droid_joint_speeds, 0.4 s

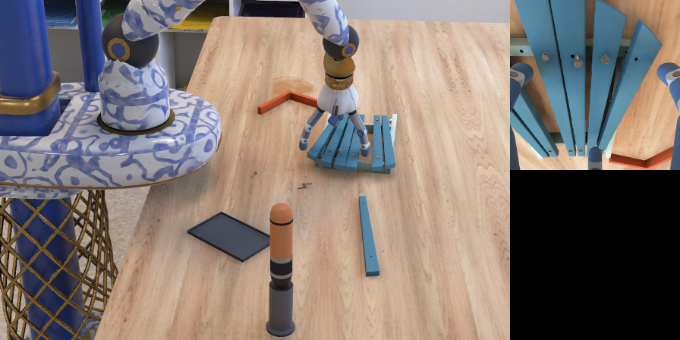R joints 14 43 32 113 -19 27 -117, 478 144 52, 1 22 -97, -80 58 13, 140, tips 0 -78 147, 68 39 147, -68 39 146. Torso joints 520. Base. Camera 420 -1568 903, -6 87 -48, 100 7 0

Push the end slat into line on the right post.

[-0.02, 0.03, -0.02, 0.00, -0.01, -0.03, 0.01, 0.01, 0.000, 0.000, 0.000, 0.000, 0.000, 0.000, 0.000, 0.000, 0.000, 0.000, 0.000, 0.000, 0.000]
